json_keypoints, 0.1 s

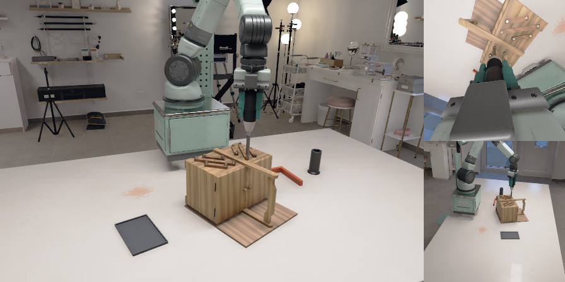R 389 49 306, 0 0 -100, -54 -84 0, 35. Camera 1160 -374 549, -87 35 -35, 37 93 2
{"arm": {"points": [388.6, 49.1, 425.6, 403.8, 72.2, 305.6, 374.3, 25.8, 305.5]}}

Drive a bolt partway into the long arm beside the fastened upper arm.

{"arm": {"points": [388.6, 49.1, 425.1, 394.5, 57.5, 305.1, 383.7, 40.5, 305.0]}}
